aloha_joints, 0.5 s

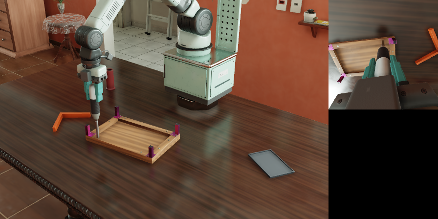R joints 6 44 3 89 -3 47 -16, 542 -72 197, 0 -1 -100, 24 -97 1, 33. Camera 1365 983 815, -67 -58 -46, -65 76 0
[0.109, 0.776, 0.052, 1.549, -0.055, 0.822, -0.280, 0.35]

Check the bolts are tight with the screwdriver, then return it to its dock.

[0.119, 0.780, 0.065, 1.550, -0.058, 0.816, -0.311, 0.00]
